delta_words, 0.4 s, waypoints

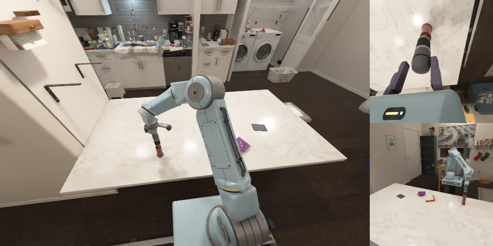R -176 577 471, 1 100 0, 15 0 -99, 48. Base. Camera 1569, 0 70 71, 100 0 0

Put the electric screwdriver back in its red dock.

R up 48 away 2 ccw 1
